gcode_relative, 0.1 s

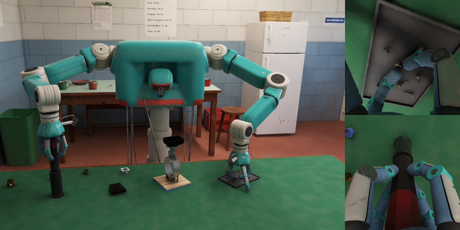R 486 -393 157, 0 0 -100, 99 -11 0, 21, tips 0 -16 123, 17 0 123, 0 18 123, -17 0 123. L 409 301 2, 1 0 -100, 10 -99 0, 8, tips 0 10 111, 96 0 108, 0 -11 111, -92 0 112. Base. Camera 1522 -62 587, -96 8 -27, 8 100 1

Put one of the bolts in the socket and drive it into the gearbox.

T1 G91 G1 X0.0 Y0.0 Z0.0 A0.0 B0.0 C0.0 S6.3
T2 G91 G1 X0.0 Y0.0 Z0.0 A0.0 B0.0 C0.0 S12.0
T2 M100 (thumb) 0.0 1.8 0.4
